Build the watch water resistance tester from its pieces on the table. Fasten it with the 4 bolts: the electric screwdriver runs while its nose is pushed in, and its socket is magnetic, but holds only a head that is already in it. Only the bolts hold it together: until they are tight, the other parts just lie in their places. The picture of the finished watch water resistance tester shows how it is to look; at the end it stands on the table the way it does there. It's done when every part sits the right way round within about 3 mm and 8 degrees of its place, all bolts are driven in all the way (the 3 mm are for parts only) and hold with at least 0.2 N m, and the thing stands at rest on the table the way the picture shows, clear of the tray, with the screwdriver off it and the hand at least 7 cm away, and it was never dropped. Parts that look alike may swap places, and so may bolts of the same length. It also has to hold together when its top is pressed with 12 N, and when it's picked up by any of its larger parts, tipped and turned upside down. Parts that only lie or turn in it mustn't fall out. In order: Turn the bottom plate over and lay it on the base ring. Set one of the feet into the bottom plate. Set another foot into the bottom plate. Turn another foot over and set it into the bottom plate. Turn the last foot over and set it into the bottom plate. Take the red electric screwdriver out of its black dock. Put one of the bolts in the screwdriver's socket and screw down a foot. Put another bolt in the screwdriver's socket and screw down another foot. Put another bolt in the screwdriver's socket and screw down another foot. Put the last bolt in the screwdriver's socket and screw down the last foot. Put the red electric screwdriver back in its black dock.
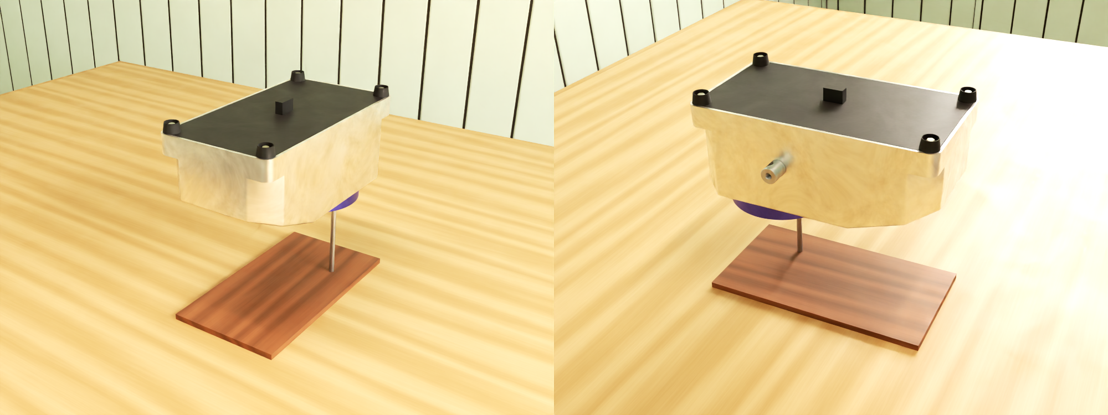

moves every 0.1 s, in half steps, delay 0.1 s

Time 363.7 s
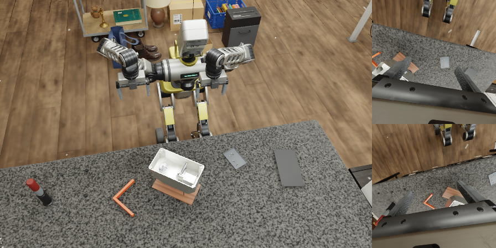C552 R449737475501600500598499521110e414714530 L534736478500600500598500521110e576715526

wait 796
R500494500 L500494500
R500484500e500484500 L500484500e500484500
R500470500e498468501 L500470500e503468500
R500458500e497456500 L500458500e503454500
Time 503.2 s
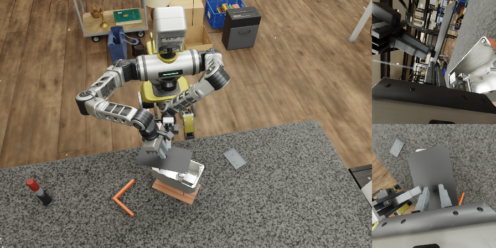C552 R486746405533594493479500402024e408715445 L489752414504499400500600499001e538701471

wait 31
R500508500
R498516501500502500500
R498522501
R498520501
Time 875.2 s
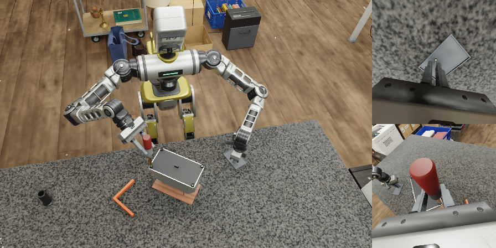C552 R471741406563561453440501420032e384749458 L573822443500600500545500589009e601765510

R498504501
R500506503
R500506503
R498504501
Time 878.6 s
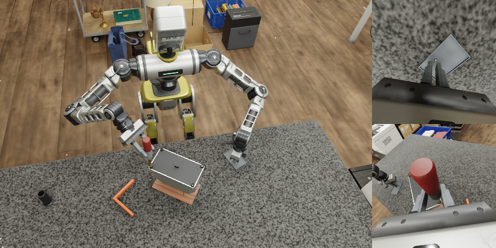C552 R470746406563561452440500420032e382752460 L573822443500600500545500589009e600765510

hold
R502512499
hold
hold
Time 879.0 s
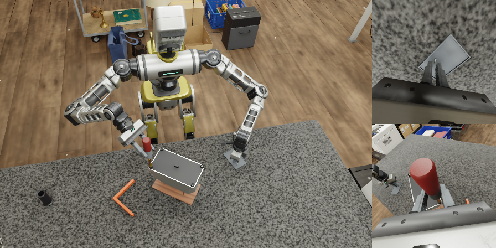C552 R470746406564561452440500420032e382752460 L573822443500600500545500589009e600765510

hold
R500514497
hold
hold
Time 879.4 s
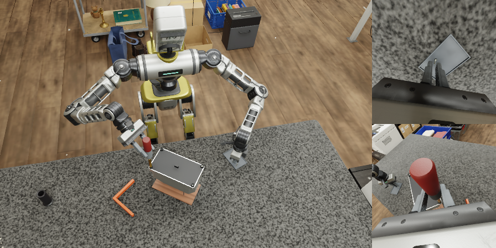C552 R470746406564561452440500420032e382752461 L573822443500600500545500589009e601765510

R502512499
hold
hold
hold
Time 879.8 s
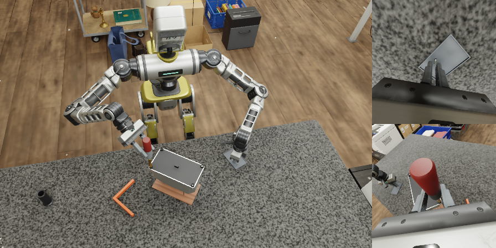C552 R470746406563561452440500420032e382752461 L573822443500600500545500589009e601765510

R500514497
hold
hold
hold
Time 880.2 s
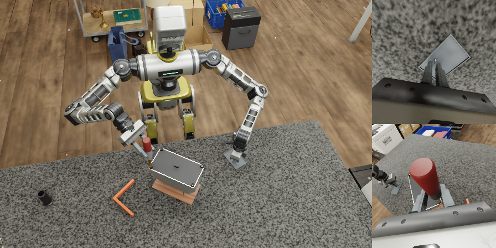C552 R470746406564561452440500420032e382752461 L573822443500600500545500589009e601765510

hold
hold
hold
hold
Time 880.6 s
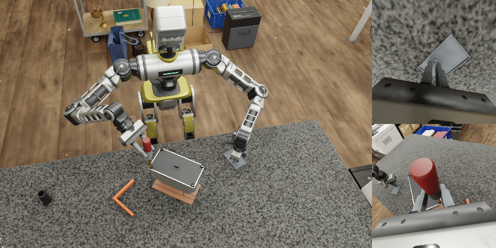C552 R470746406564561452440500420032e382752461 L573822443500600500545500589009e601765510

R502514499
hold
hold
hold
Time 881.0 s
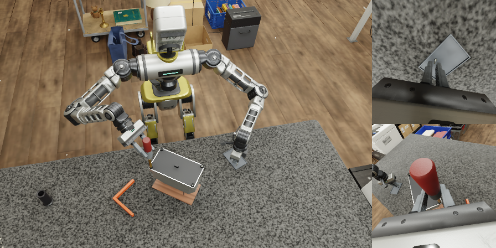C552 R471747406563561452440500420032e382752461 L573822443500600500545500589009e600765510

hold
hold
hold
hold
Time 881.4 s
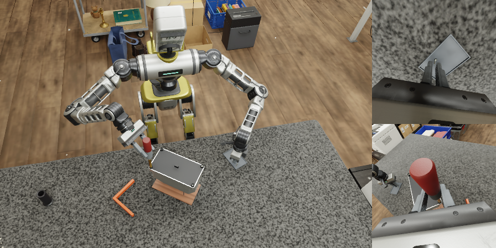C552 R471747406563561452440500420032e382752461 L573822443500600500545500589009e601765510

R500514497
hold
hold
hold
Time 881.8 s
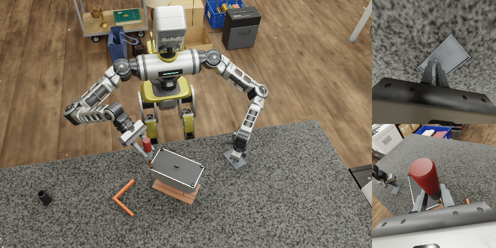C552 R470747406564561452440500420032e382752461 L573822443500600500545500589009e601765510

hold
hold
R502514499
hold
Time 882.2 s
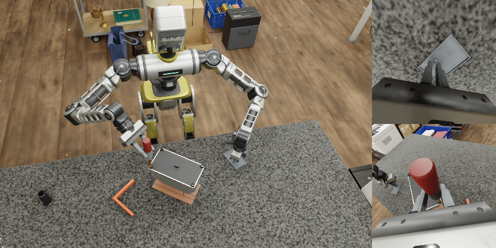C552 R471747406564561452440500420032e382752461 L573822443500600500545500589009e601765510

hold
hold
hold
hold
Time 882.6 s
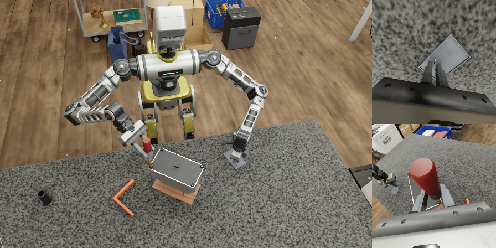C552 R471747406564561452440500420032e382752461 L573822443500600500545500589009e601765510

Re509518499
hold
hold
hold
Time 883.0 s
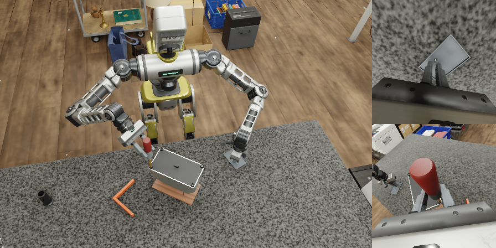C552 R471747406564560452440500420032e383754461 L573822443500600500545500589009e601765510

hold
hold
hold
hold
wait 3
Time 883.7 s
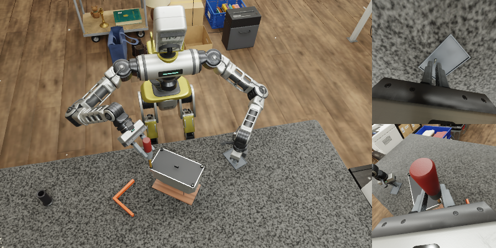C552 R471747406564560452440500420032e383754461 L573822443500600500545500589009e601765510

hold
hold
hold
hold
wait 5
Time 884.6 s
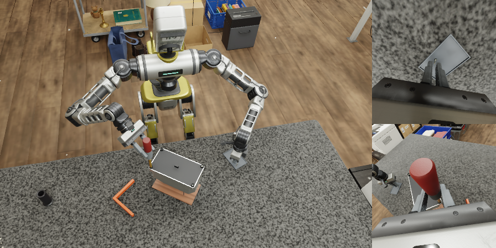C552 R471747406564560452440500420032e383754461 L573822443500600500545500589009e601765510

hold
hold
hold
hold
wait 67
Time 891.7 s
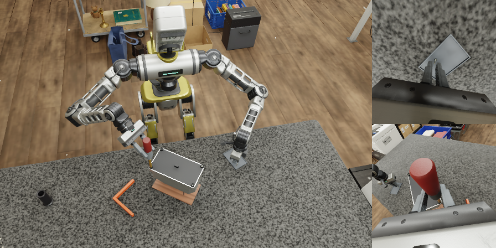C552 R471747406564560452440500420032e383754461 L573822443500600500545500589009e601765510

hold
hold
hold
hold
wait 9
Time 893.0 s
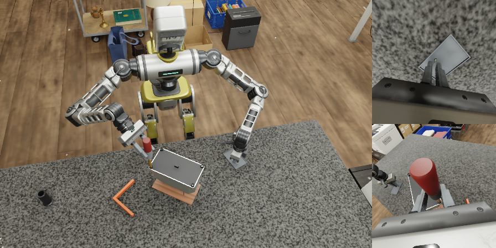C552 R471747406564560452440500420032e383754461 L573822443500600500545500589009e601765510

hold
R500506497 L502502499500506500500
R500494497 L502504499500514500500
R500482497 L504504499501516502505
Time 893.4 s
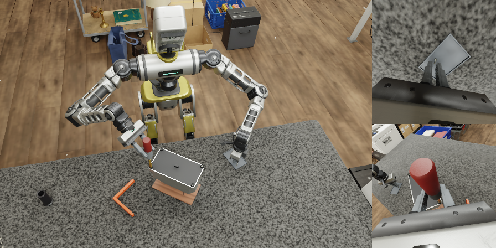C552 R471746406563561452440500420032e383754460 L574822443500600500550500587009e601765510

R500476500 L504504499501516502500
R498472501 L504506499500512500500
L502512499500506500497
L499514498
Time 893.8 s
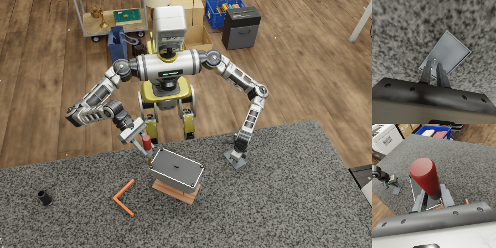C552 R471742406563561453440501420032e385752458 L574824442499600500557500582011e601765510

R500498500 L500512500
L501508502
hold
L498502501500500500489
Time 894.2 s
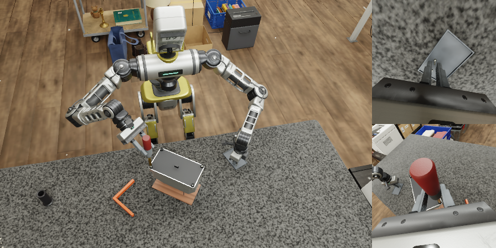C552 R471742406563561453440501420032e385752458 L574826442499600500557500582011e600765510

hold
hold
hold
hold
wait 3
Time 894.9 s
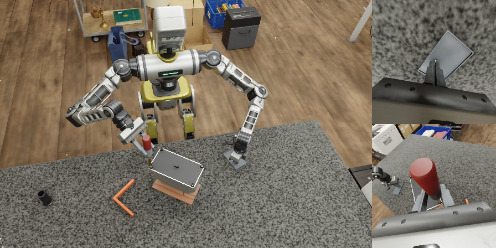C552 R471742406563561453440501420032e385752458 L574826442499600500557500582002e600765510

hold
Le505490497
hold
hold
hold
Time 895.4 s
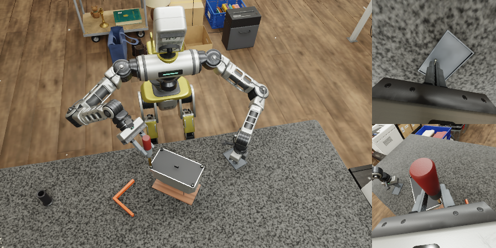C552 R471742406563561453440501420032e385752458 L574826442499600500557500582002e601764509

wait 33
R500496500 L500500500
R503478500 L500482500
R509458506 L497462500500498503500
R533452518499496498500 L490452500501492512500
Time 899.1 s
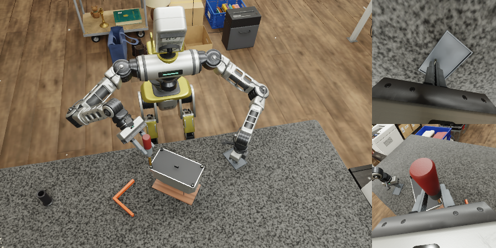C552 R471738406563561453440501420032e386750456 L574822442498600500557501582002e602762509

R562460532499494498500 L483458500504486522500
R581474541498492501500 L477464499504484529500
R587482546498492501500 L473468500503482532500
R587490549500490500500 L468470501502480533500
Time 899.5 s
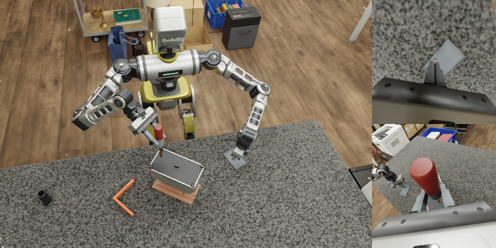C552 R487732414565561456444500417032e398746448 L569813442479598501546509588002e603761510

R587494549500490497500 L467470499502480533500
R587498546499490498500 L466472497503482532500
R587500546500490500500 L466472497503482532500
R587500546500492500500 L464474498502482530500
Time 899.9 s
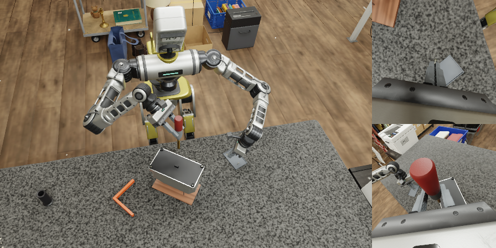C552 R506731424569561461450500413032e413744442 L562807442456590498530516594002e603762513

R587502546499492498500 L464474498502482530500
R587506546499490498500 L462474498503482532500
R583512544500490500500 L462474495502480533500
R568522537500494500500 L463474497502480533500
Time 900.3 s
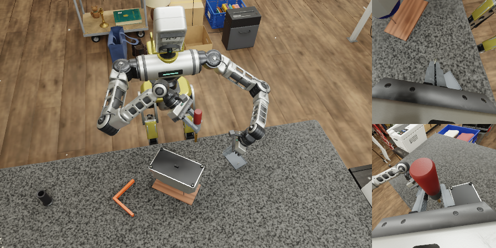C552 R524733434571561465456500410032e429742440 L554802441437578492512519597002e604764516

R553532529499496498500 L465472496503482532500
R529538516 L465472496503482532500
R509534506500498500500 L463472497503482532500
R500520503 L466472497502482530500
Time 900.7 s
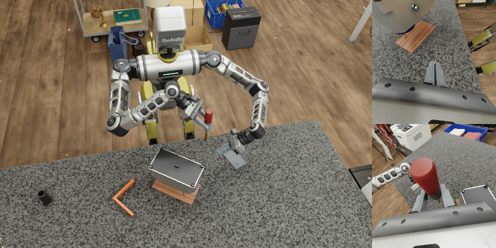C552 R532741438572561466458500409032e434746440 L546796441422561484494517598002e604766520

L468472496501482532500
L466472497502480533500
L468472496503480532500
L469470495503482532500
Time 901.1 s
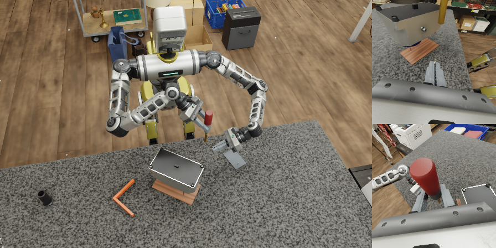C552 R532742438572561467458500409032e434746440 L539790440413542473476512596002e603769525

L469470495502482533500
L470470497501482532500
L470468497501482529500
L473470497502488523500
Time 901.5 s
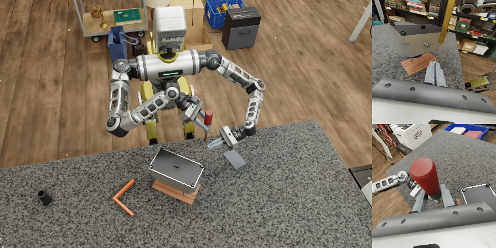C552 R532742438572561467458500409032e434746440 L533783439410522462462504592002e601774529

L476474497502492513500
L484484499500496507500
hold
hold
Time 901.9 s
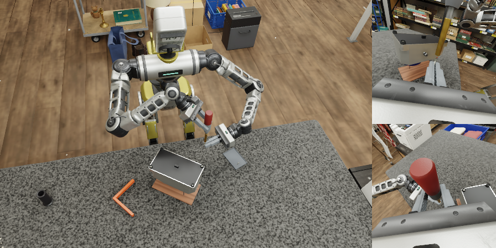C552 R532742438572561467458500409032e434746440 L530779438410515459458500591002e601775530

hold
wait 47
R499506498
R497514500
R497516500
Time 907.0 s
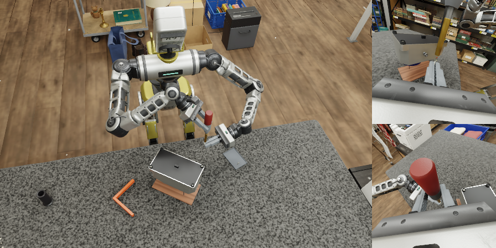C552 R532743438572561467458500409032e433747441 L530779438410516459458500591002e601775530

R498512501
R500508500
R500506500
R500504500500488500500 L500498500500512500500
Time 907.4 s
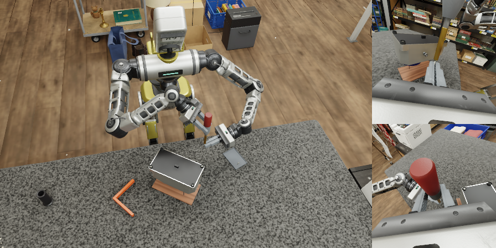C552 R532745438572561467458500409032e432748441 L530780438410516459458500591002e601775530

R500502503500472500500 L500498500500528500500
R500502500500464500500 L499496498500536500500
R498502501500462500500 L497496500500538500500
R500500503501460502500 L498496501500538500500
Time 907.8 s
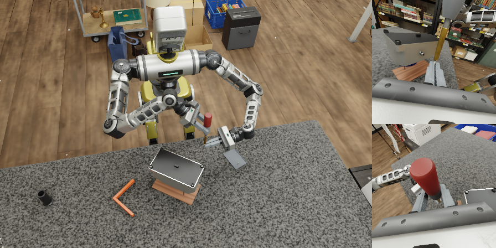C552 R532745438577561481477500403032e428750441 L530780438404516477477500597002e597776519

R500502503503460500500 L498498501498538501500
R501500502502462499500 L500500500500540500500
R500500503500462500500 L500500500500538500500
R500498503 L500498500
